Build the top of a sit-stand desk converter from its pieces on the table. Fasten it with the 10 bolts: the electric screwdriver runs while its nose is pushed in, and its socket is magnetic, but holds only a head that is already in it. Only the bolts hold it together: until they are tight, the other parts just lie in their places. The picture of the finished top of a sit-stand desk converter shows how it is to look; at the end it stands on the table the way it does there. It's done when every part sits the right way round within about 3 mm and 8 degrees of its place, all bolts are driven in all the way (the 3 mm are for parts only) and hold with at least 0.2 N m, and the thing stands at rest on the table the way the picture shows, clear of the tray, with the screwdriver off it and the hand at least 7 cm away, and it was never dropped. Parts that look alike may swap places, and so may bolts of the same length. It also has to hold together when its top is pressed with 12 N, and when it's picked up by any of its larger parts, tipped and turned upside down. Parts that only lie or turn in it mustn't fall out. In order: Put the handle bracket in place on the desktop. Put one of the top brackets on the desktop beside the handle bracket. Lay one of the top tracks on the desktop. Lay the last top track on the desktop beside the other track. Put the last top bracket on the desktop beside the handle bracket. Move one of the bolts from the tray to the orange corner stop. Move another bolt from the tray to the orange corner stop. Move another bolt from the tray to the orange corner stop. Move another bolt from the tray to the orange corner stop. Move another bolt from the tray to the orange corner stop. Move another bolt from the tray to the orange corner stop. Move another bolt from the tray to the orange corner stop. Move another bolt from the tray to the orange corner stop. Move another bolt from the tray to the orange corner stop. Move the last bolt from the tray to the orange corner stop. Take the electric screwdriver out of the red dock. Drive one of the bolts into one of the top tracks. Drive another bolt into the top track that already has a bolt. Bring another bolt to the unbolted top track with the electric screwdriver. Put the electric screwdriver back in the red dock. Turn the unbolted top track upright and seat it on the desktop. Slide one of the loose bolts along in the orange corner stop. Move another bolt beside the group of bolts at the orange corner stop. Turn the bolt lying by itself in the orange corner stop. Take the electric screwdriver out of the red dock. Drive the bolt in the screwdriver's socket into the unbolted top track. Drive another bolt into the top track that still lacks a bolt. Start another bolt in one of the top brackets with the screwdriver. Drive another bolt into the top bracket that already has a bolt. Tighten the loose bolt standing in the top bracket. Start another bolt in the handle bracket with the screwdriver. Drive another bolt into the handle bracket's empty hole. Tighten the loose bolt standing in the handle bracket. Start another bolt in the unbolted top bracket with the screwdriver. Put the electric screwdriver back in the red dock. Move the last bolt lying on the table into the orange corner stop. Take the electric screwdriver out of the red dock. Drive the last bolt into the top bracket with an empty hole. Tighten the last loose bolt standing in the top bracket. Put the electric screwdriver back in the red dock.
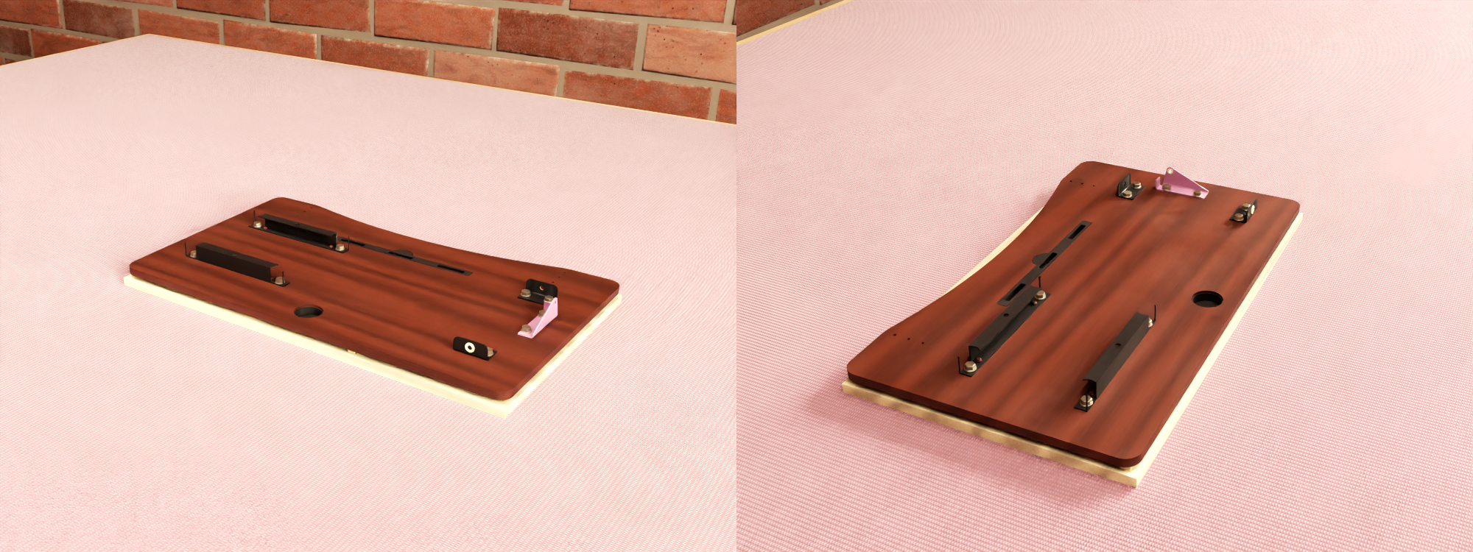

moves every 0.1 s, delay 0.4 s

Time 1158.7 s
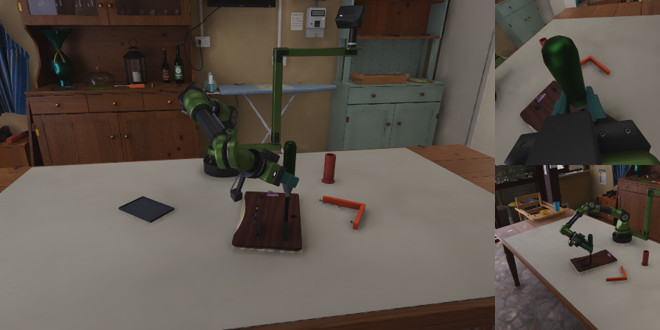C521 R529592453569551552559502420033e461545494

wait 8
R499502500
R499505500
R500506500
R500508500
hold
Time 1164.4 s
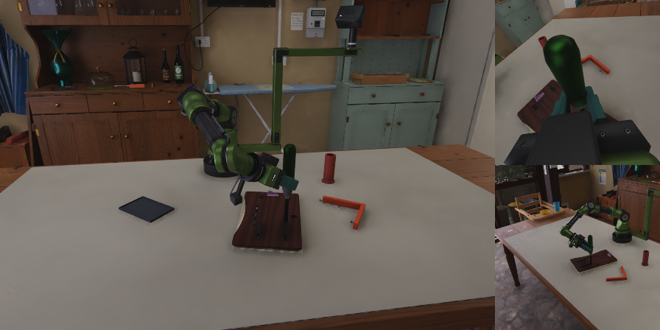C521 R529594453570550551559500419033e461546494

hold
hold
hold
hold
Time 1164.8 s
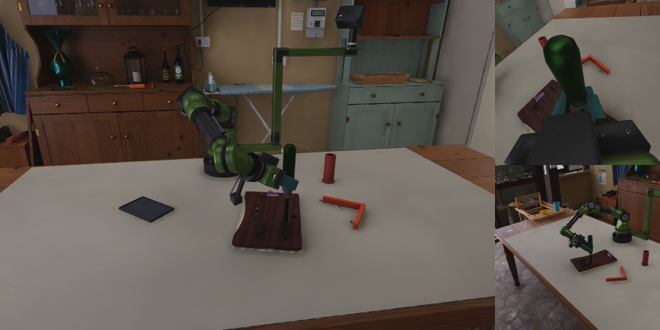C521 R528594453570550552559501419033e461546494

hold
hold
hold
hold
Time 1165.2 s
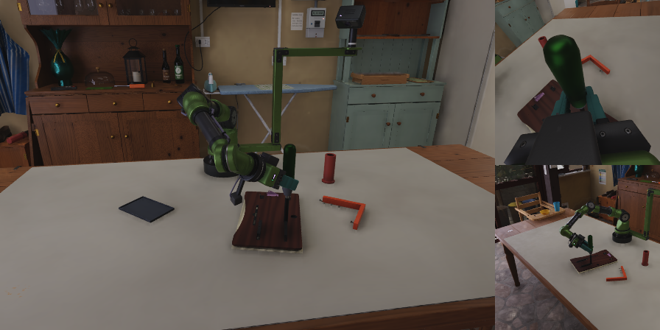C521 R528594453570550552559501419033e461546494

R500504501
R500500501
R500496501
R500497500
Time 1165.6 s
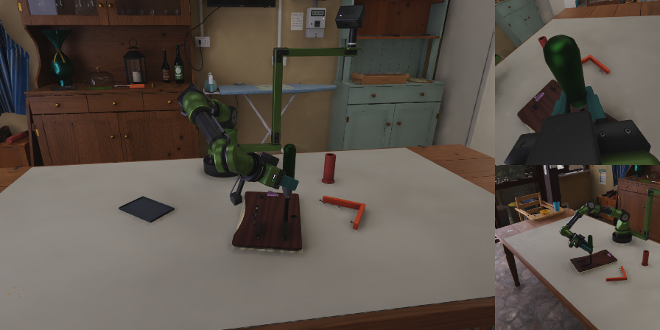C521 R528594453570550552559501419033e461545494

hold
hold
hold
hold
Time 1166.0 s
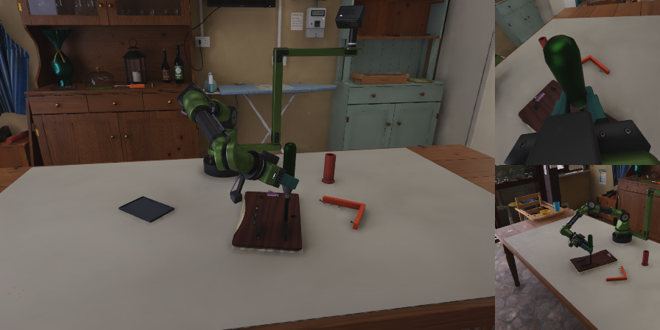C521 R529593453569551552559501420033e461545494

hold
hold
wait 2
R500500500
R500503500
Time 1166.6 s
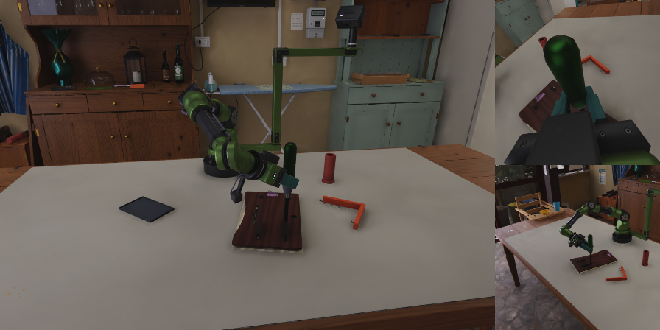C521 R529593453569551552559501420033e461545494

R500505501
R500507501
R500507500
hold
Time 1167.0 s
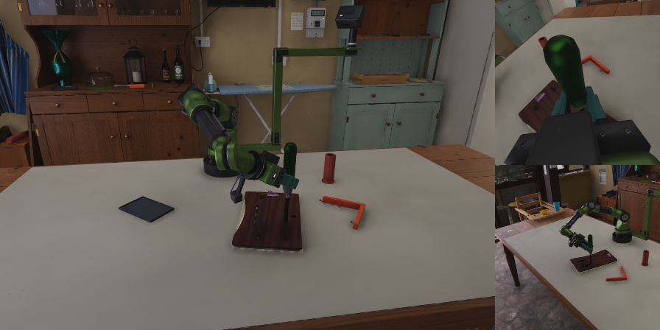C521 R529593453569551552559501420033e461545494

hold
R500505501
hold
hold
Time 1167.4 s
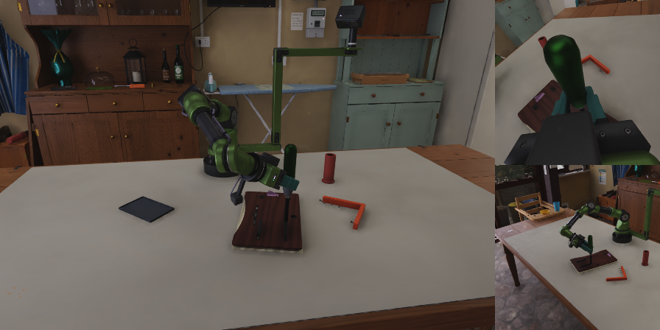C521 R529594453569550552559502420033e461546493

hold
hold
hold
hold
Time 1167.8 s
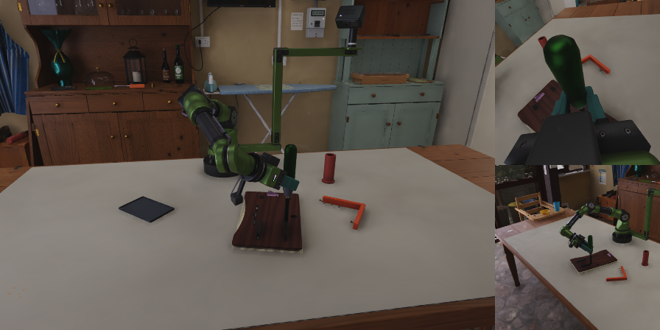C521 R529594453569550552559501420033e461546493

hold
hold
hold
hold
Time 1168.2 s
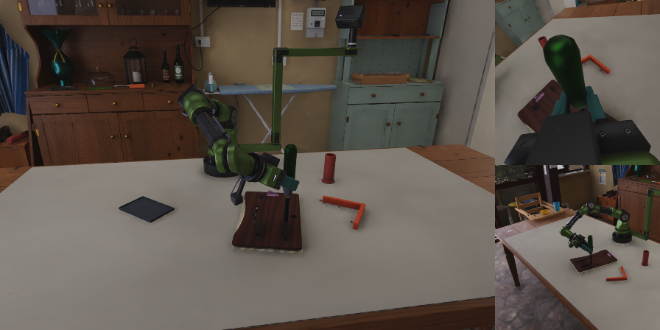C521 R529594453569550552559501420033e461546493

hold
hold
hold
hold
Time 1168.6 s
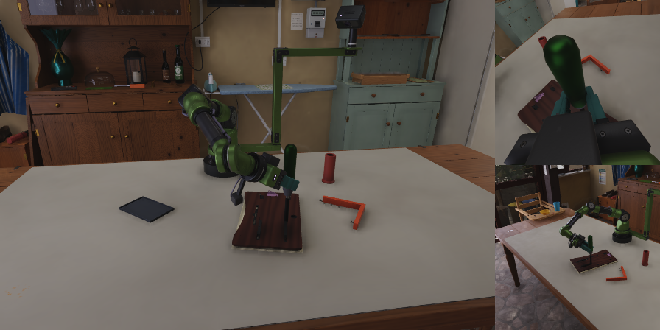C521 R529594453569550552559501420033e461546493

hold
R500503501
R500498501
R499496501
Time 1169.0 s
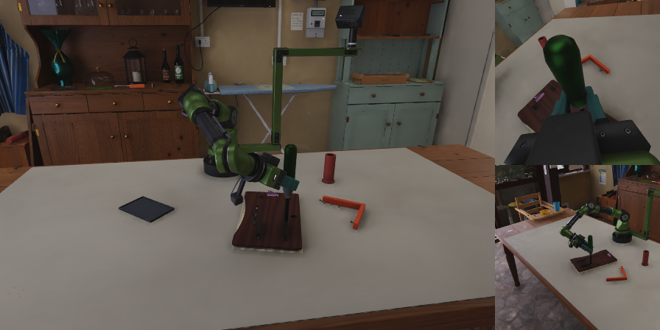C521 R529594453569550552559501420033e461546493

R499498500
R499498500
hold
hold
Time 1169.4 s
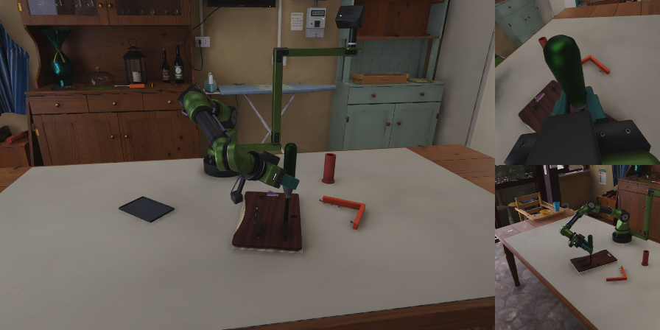C521 R529593453569551552559501420033e461545493

hold
hold
hold
hold
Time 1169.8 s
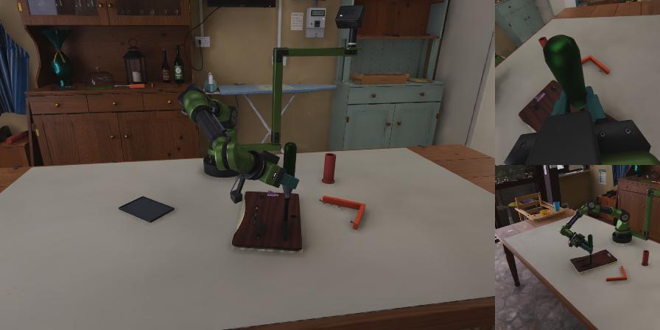C521 R529593453569551552559501420033e461545494

hold
hold
hold
hold
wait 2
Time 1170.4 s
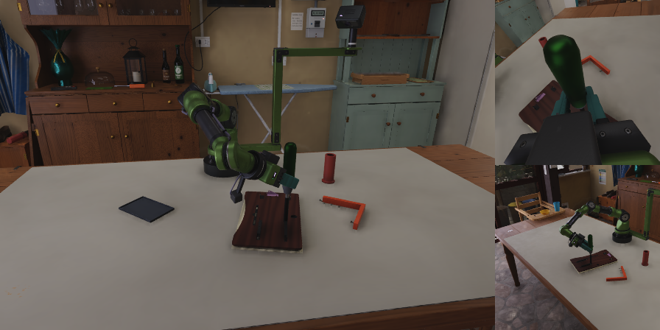C521 R529593453569551552559501420033e461545494

hold
hold
hold
hold
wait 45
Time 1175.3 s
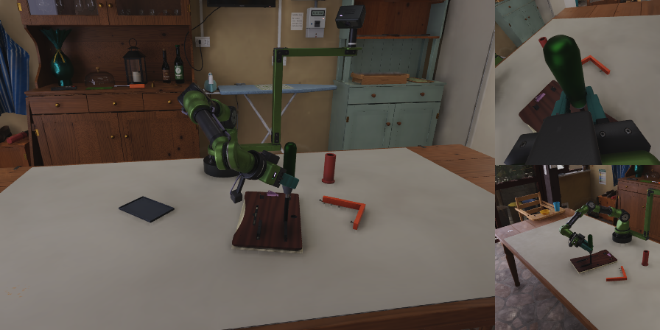C521 R529593453569551552559501420033e461545494

hold
hold
hold
hold
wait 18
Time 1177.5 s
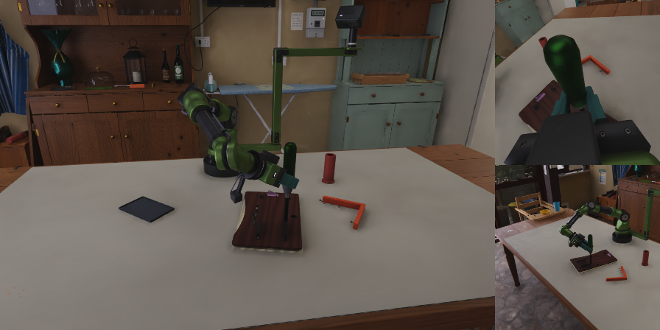C521 R529593453569551552559501420033e461545494

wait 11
R500500500
hold
R501499499
R501499499
hold
hold
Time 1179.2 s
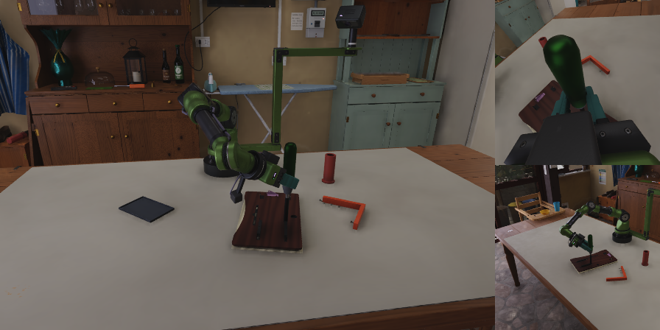C521 R529593453569551552559501420033e461545494

hold
hold
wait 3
R500501500
R500504500
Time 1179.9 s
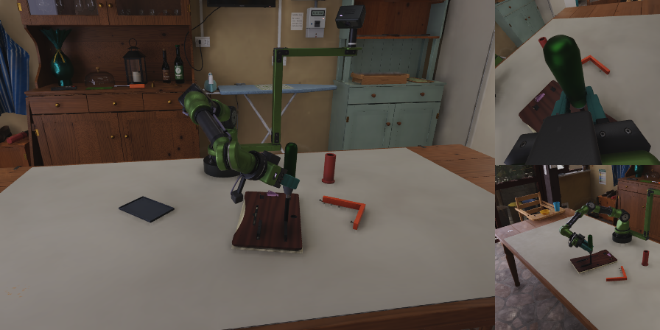C521 R529593453569551552559502420033e462545493

R500506500
R499507500
R499507500
hold
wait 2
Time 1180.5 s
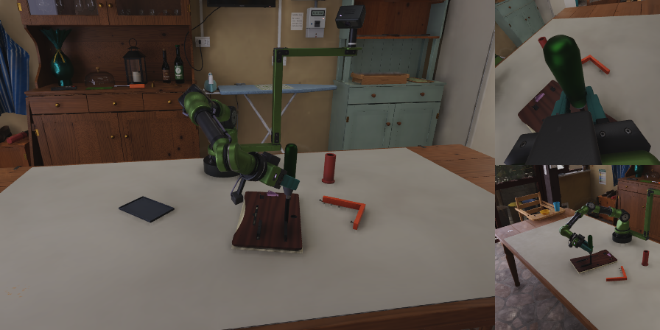C521 R529594453569550552559502420033e462546493

hold
hold
hold
hold
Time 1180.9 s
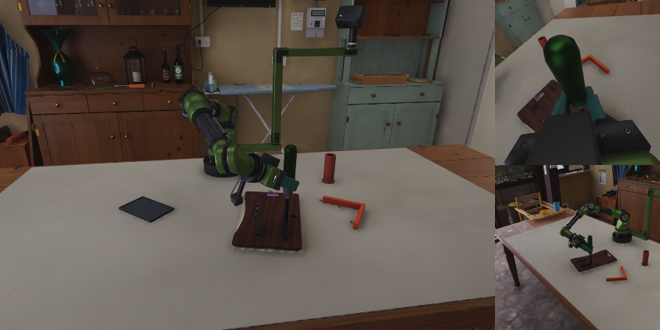C521 R529594453569550552559502420033e462546493

hold
hold
hold
hold
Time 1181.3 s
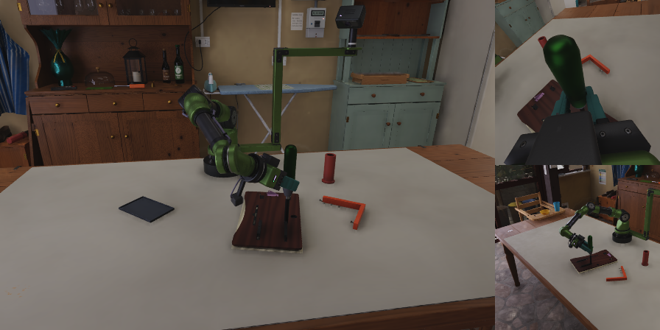C521 R529594453569550552559502420033e462546493

hold
hold
R500506500
R500507500
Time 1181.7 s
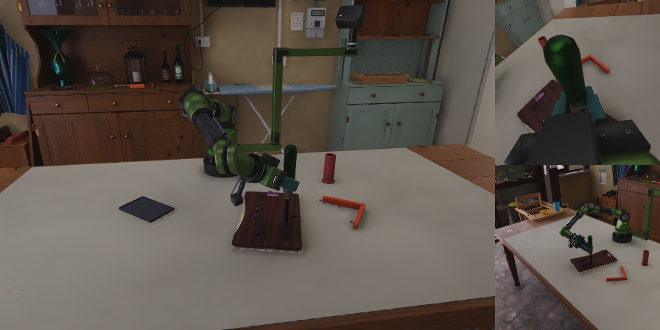C521 R529594453569550552559502420033e462546493

hold
hold
hold
hold
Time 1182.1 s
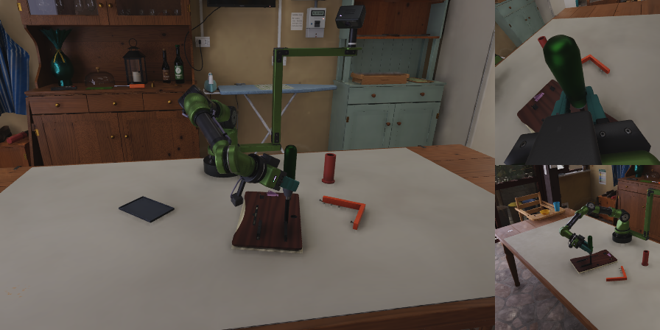C521 R529595453569550552559502420033e462547493

hold
hold
hold
hold
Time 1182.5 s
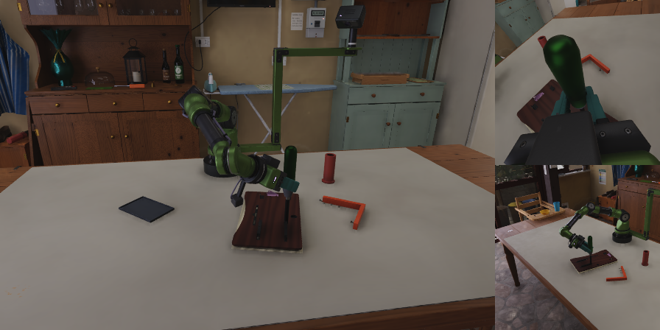C521 R529595453569550552559502420033e462547493

hold
hold
hold
hold
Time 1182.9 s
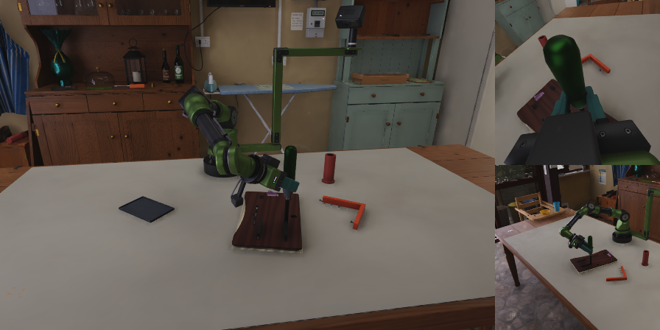C521 R529595453569550553560502420033e462547493

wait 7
R500503501
R500499502498500500500
R499498504496500499500
R497500506494500497500
R494501509491500495500
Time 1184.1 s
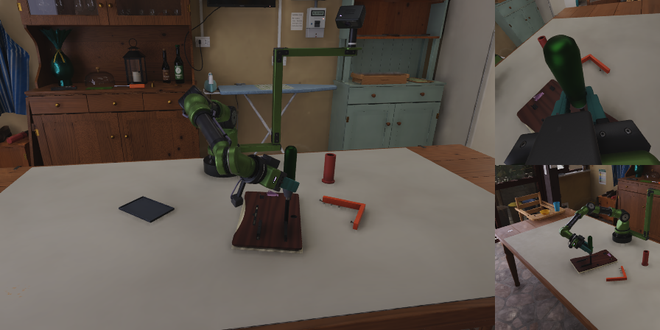C521 R529595453569550552559502420033e462547493

R493501513488500493500
R492502515486500492500
R491503516485499492500
R491504514485499493500
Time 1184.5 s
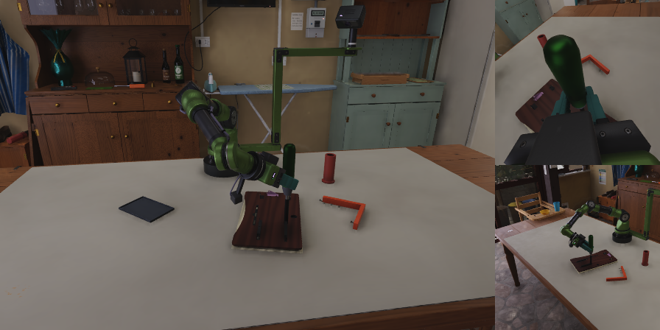C521 R528594454570551549559496420033e459543495

R493505512487499494500
R495504510490500496500
R497501508493500498500
R497498506495500499500
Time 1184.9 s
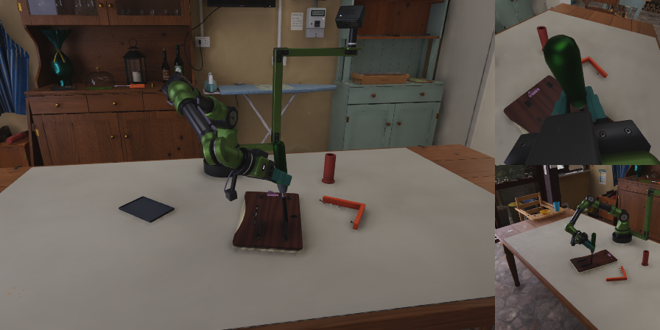C521 R525595460577551539557473422033e447537502

R498494505
R499494503
hold
hold
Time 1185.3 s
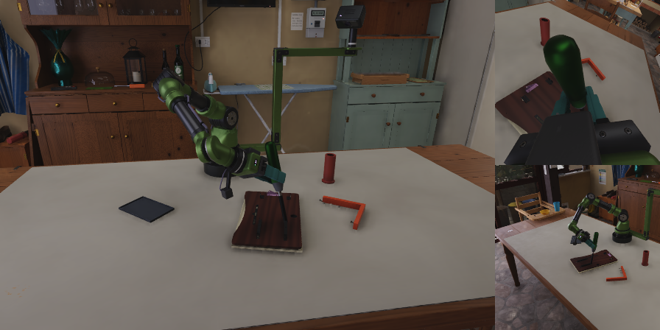C521 R522596465581550532554458427033e440536508

R500499500
Re495506499
hold
hold
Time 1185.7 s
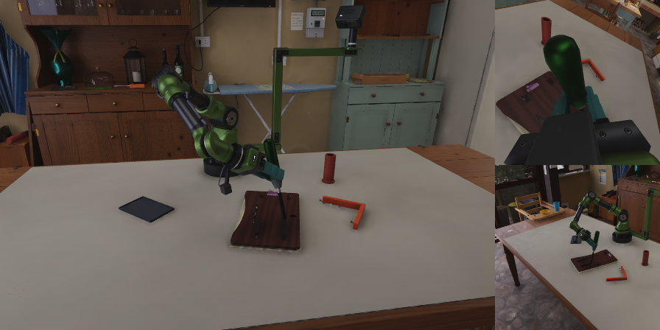C521 R522594466581551530554456428033e439534510

hold
hold
hold
hold
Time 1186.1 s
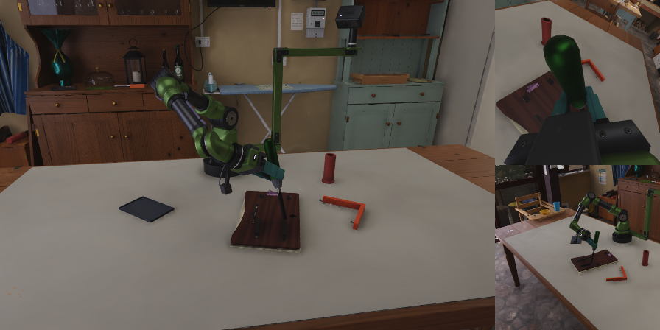C521 R522594466581551530554456428033e438535510

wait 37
R500499500
R501497499500502501500
R502496499499504503500
R502496498498507505500
R503497497497510506500
R504498496497512507500
R505499496497514508500
R505499495497515509500
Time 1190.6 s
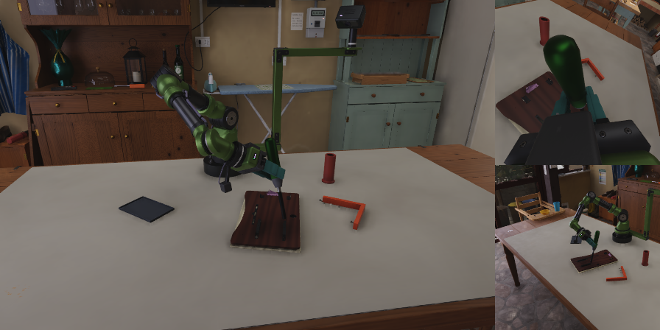C521 R522594466580553528553457427033e439533511

R504500495498515510500
R504500496498516510500
R504501496498516509500
R504502496499515509500
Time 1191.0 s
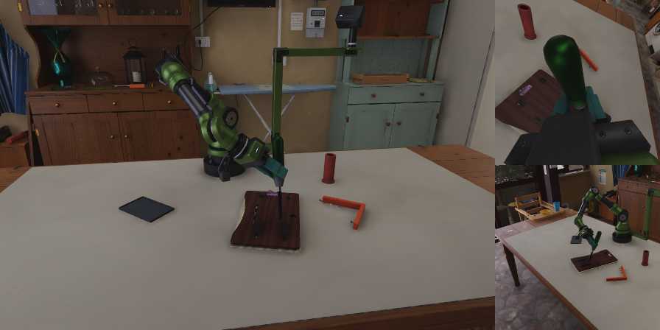C521 R524593464578562511544459420033e442524517

R504502496500515509500
R504502496500516509500
R504502496501516509500
R504502497502516509500
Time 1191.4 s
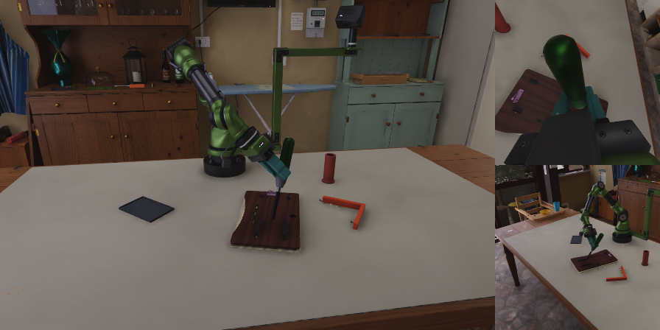C521 R526593462568573491529462412033e451513524

R504502497502516509500
R504503497502516508500
R505503497502516507500
R505503498503517507500
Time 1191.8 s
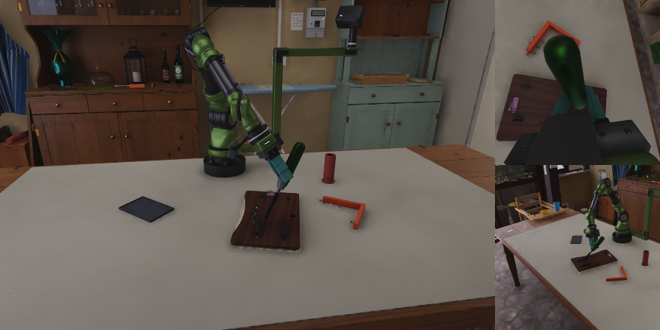C521 R528595460553582477512466407033e464506530

R505503498503517507500
R505502499504517507500
R505503500505517506500
R505504499504517505500
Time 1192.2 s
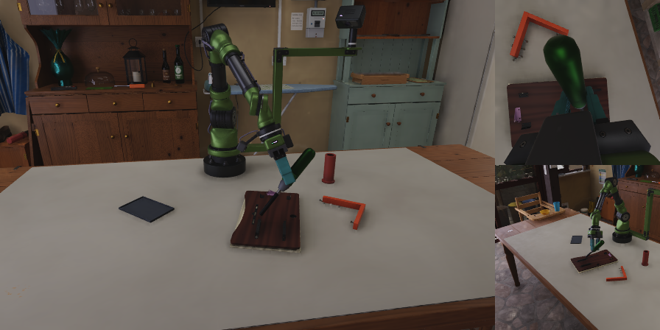C521 R530597459535588469493469405033e477503533

R506504499504517504500
R507504499505517504500
R507504499505517503500
R507503499505517503500
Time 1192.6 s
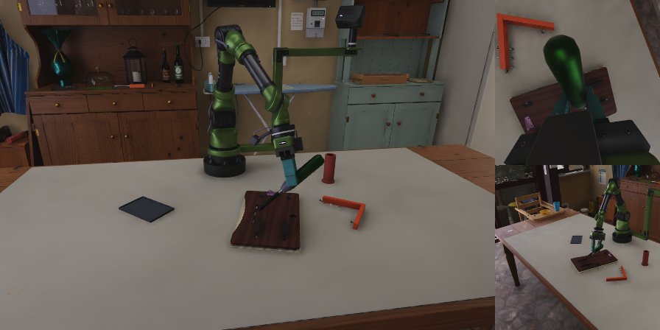C521 R532598458517593468472474408033e487504533

R507503499505517502500
R508503500505517501500
R509503500505518501500
R509503499505518500500
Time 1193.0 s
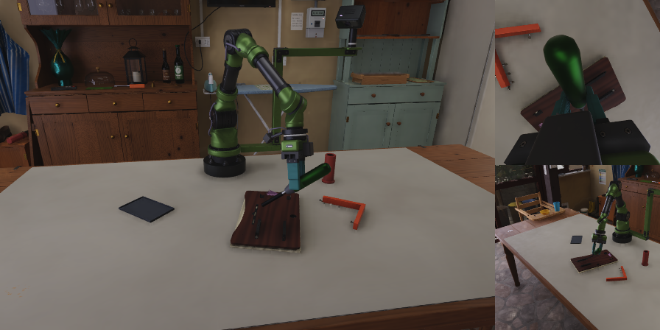C521 R535600458504596473450478416033e494507529

R508504499504517499500
R508503499504517499500
R509502500504518499500
R511502500504518498500
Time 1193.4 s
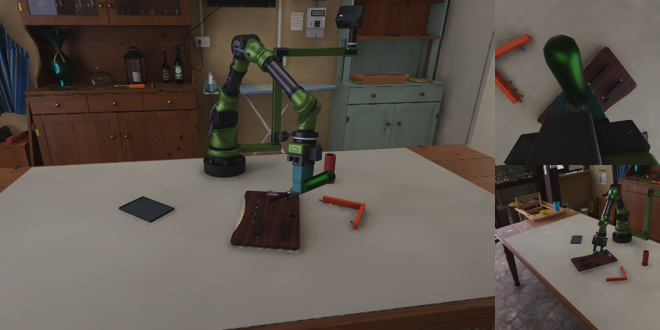C521 R538602458495598481430483431033e500511525

R510502499503517498500
R510502499503517498500
R511502499502518497500
R511502499501518497500
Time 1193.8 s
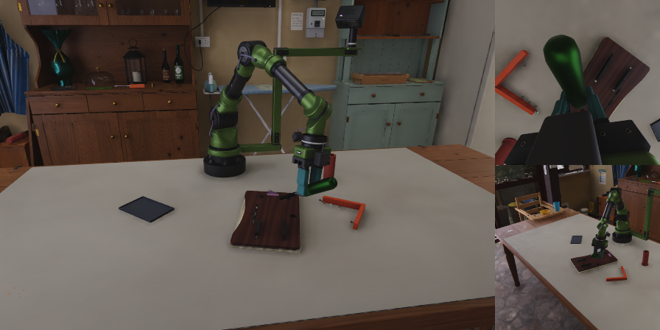C521 R542604457492599490413488451033e505515521

R510502499501518497500
R510502498501518496500
R511502498501518496500
R511502498500518496500
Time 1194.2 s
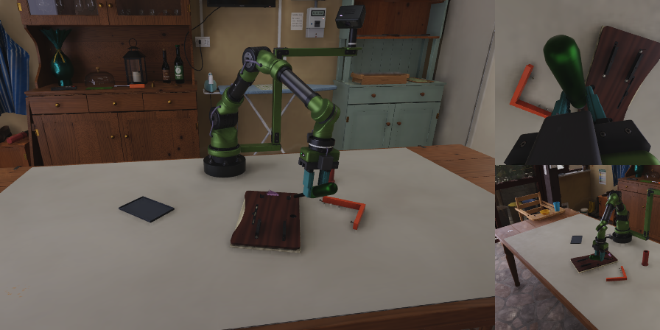C521 R546605457493600496403493476033e509519518

R511503498500517497500
R510503498500517497500
R509503498499517497500
R508504498499515497500
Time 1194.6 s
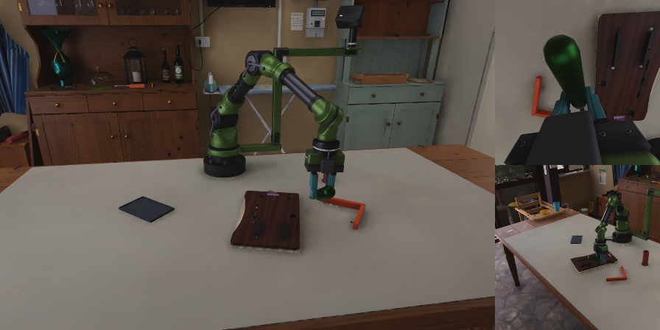C521 R551607456498600499400498504033e511522517

R508505499499512497500
R505505499499509498500
R503505499499505499500
R501503500500502500500
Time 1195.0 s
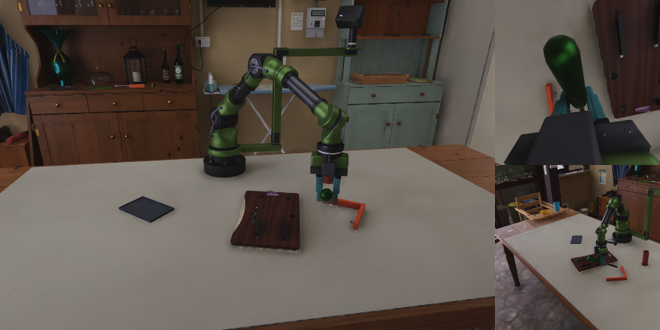C521 R555608455503600499405503530033e513524516

hold
hold
hold
hold
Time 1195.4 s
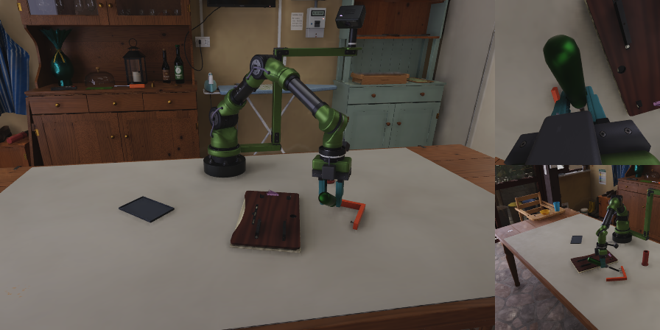C521 R558611455506600497410507544033e514525516

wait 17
R501501500
R502504501
R502505501
R501505501
R500504502
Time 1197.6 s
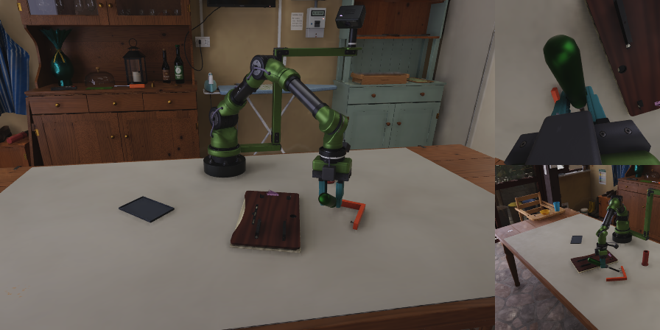C521 R558611455506600497410506544033e514525516

R500503502
R500501501
R500501501
hold
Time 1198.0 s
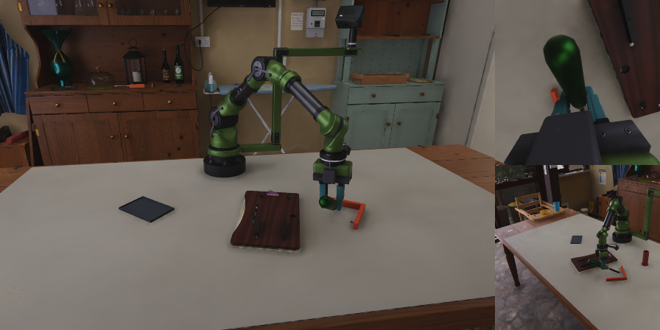C521 R558614455506600497410506544033e515526516

hold
hold
hold
hold
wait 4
